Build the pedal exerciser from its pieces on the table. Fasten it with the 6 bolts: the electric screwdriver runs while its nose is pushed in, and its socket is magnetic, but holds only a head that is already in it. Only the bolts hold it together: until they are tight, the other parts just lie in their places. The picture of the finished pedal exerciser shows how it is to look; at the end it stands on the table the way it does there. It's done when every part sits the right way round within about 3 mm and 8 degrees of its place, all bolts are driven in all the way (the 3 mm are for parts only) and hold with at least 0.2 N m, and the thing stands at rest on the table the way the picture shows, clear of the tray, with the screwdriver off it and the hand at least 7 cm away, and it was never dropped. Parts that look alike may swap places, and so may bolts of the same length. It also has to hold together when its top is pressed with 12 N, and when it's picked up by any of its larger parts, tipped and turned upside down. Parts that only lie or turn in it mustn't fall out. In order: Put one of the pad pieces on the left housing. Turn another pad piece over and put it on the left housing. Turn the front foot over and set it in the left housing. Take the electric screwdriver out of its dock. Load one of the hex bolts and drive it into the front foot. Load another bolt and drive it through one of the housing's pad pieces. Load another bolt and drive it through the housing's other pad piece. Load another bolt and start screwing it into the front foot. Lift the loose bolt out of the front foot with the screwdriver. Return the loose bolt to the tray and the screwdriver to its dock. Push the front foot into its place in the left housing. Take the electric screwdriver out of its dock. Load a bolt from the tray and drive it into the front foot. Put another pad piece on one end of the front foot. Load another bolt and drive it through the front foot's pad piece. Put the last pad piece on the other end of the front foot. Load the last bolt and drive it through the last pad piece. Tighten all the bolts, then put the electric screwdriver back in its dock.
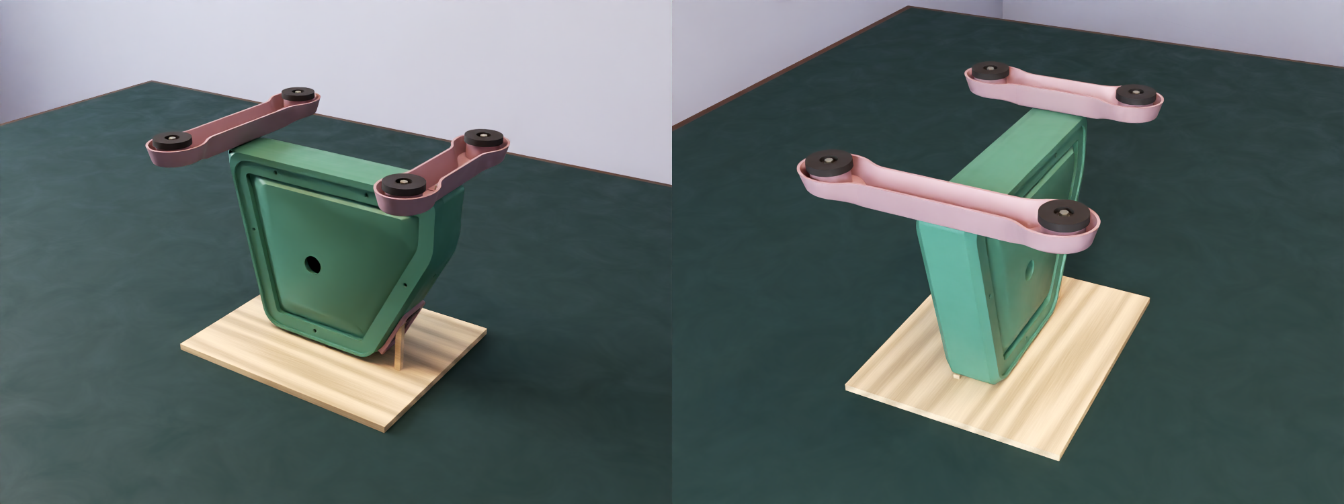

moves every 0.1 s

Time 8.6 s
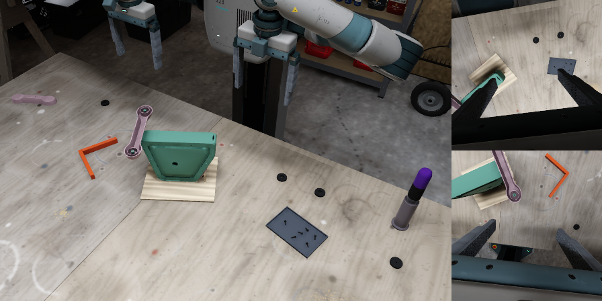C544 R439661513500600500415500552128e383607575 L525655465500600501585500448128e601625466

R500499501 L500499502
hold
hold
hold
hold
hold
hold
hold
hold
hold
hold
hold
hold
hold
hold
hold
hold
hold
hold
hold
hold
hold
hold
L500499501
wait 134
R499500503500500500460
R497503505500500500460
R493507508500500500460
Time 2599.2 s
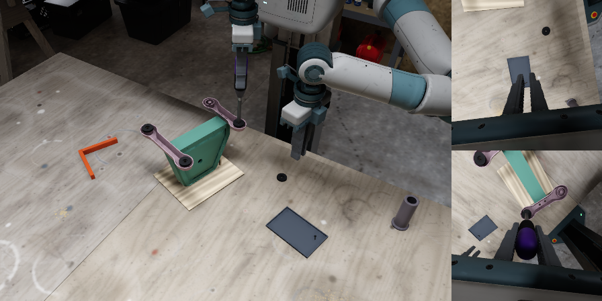C544 R512656480500600500501500600033e438580521 L548683438500600500570500571012e631633437

hold
R499498502
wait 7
R500500502
R500502502
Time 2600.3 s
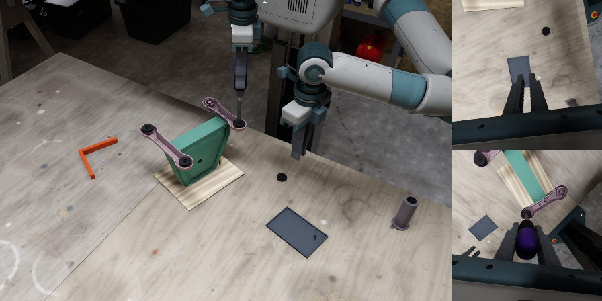C544 R511656480500600500501500600033e438580521 L548683439500600500570500571012e631633437

R500505502
R499507502
hold
R499503501
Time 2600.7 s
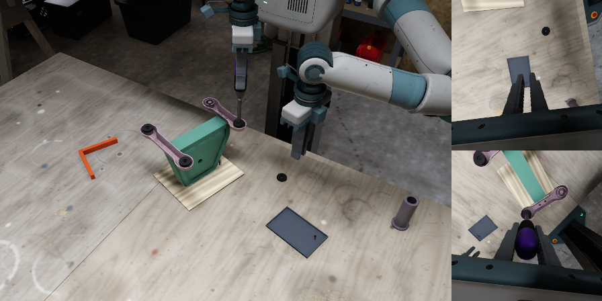C544 R512657480500600499501501600033e438581521 L548683439500600500570500571012e631633437

R499503501
hold
R499504502
R499504502
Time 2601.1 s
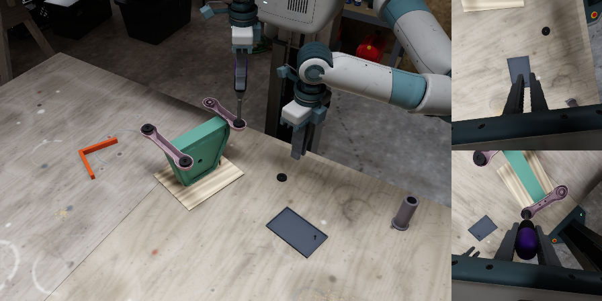C544 R511657479500600500501500600033e438581521 L548683439500600500570500571012e631633437

hold
hold
R499504502
hold
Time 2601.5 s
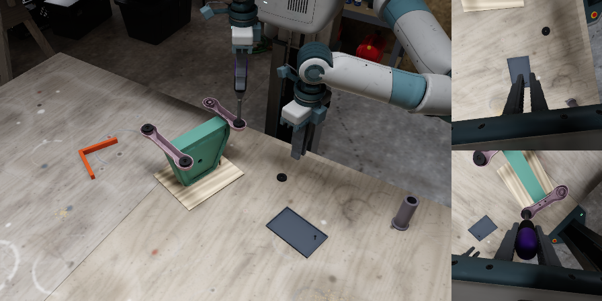C544 R511657480500600500501500600033e438581521 L548683439500600500570500571012e631633437

hold
hold
hold
hold
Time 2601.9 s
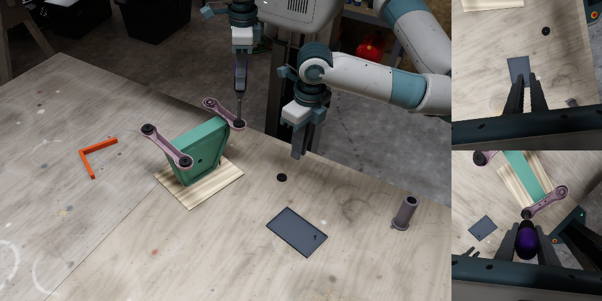C544 R511658480500600500501500600033e437581521 L548683439500600500570500571012e631633437

Re495530495
hold
hold
hold
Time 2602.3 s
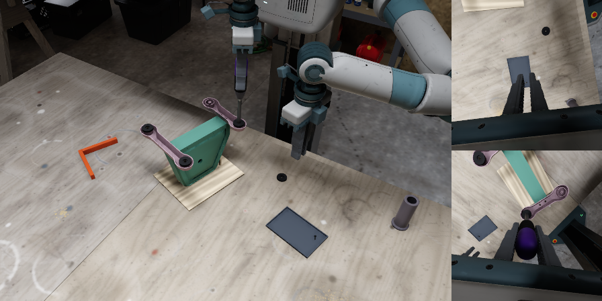C544 R512658480500600500501500600033e437587520 L548683439500600500570500571012e631633437

hold
hold
R500504502
hold
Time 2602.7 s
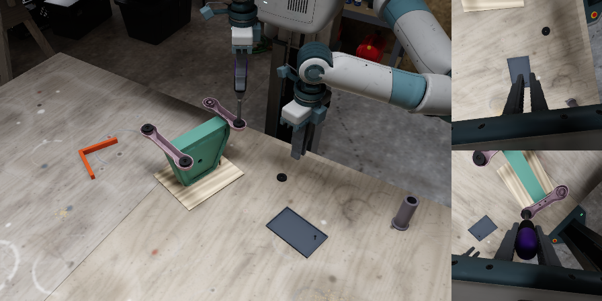C544 R511658480500600500501500600033e436588520 L548683439500600500570500571012e631633437

hold
R499504502
R499505502
hold
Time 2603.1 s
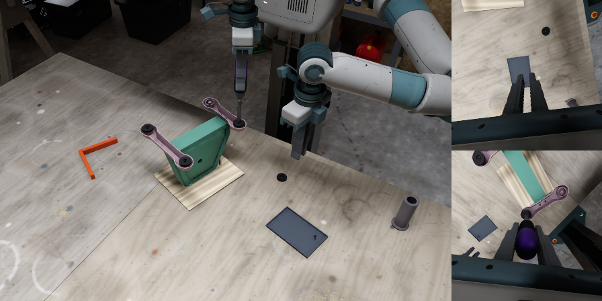C544 R511658480500600500501500600033e437588519 L548683439500600500570500571012e631633437

hold
hold
hold
hold
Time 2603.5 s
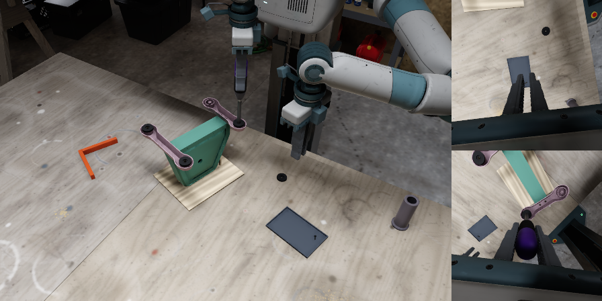C544 R511658480500600500501500600033e436588519 L548683439500600500570500571012e631633437

R499505502
hold
hold
hold
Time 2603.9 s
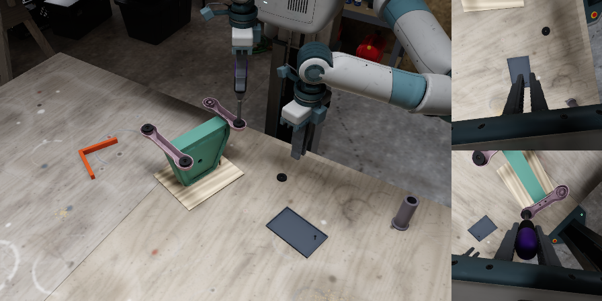C544 R511658480500600500501500600033e436588519 L548683439500600500570500571012e631633437

hold
hold
hold
hold
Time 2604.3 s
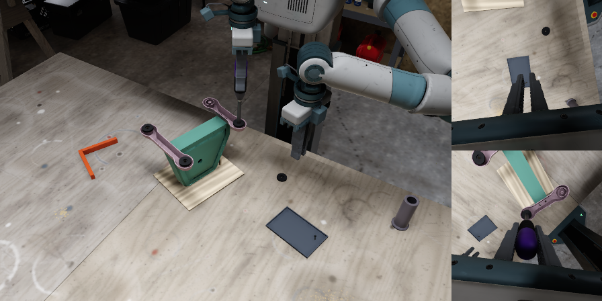C544 R511658480500600500500500600033e436588519 L548683439500600500570500571012e631633437

hold
hold
hold
hold
